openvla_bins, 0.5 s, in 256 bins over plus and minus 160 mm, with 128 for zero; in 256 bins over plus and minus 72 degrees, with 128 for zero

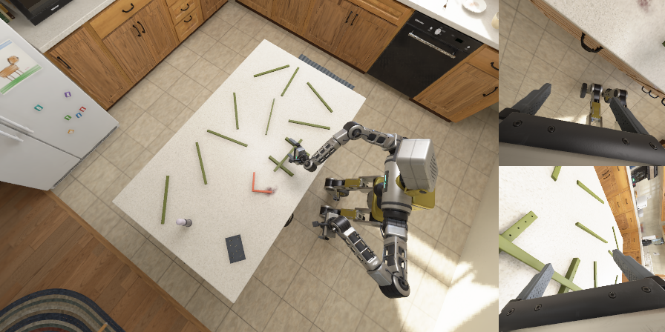R 264 -119 1341, -41 -57 71, -7 -76 -64, 110. L 386 313 1091, -3 30 95, 27 -92 29, 110. Base. Camera 1364, 4 -30 -95

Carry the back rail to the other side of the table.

138 124 141 78 111 205 255 128 128 128 128 128 128 255 128 128 128
